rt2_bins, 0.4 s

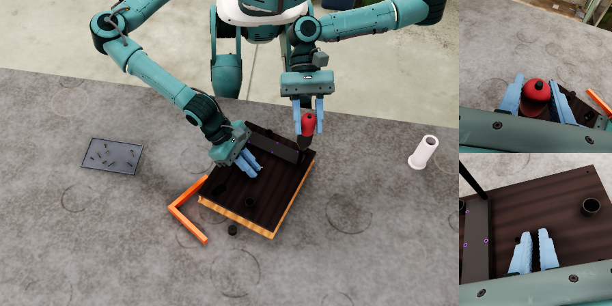R 568 -117 826, 40 58 -71, 82 -57 1, 12. L 587 -8 1013, 85 -3 -53, -7 -100 -6, 34. Base. Camera 1155 -239 1830, -54 6 -84, 10 100 0

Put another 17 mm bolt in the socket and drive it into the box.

0 128 128 128 128 128 128 229 128 128 128 127 128 128 232 128 128 128
